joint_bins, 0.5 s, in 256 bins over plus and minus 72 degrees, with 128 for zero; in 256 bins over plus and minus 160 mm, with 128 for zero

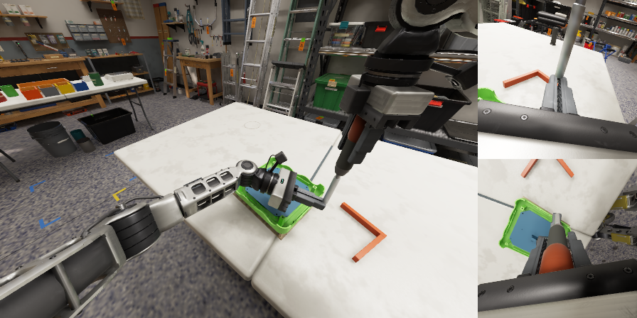R joints 134 59 -108 115 118 -99 155, 352 -247 295, 0 -1 -100, -98 18 0, 35. L joints 57 -5 -73 59 134 -60 91, 356 -242 127, -49 -86 -13, -87 50 0, 3. Torso joints 343. Base. Head -6 38. Camera 126 -9 469, 78 -8 -62, -10 -99 0

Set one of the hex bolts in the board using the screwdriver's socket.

128 128 128 127 129 127 128 1 128 128 128 128 128 128 128 14 128 128 128 128 128 128
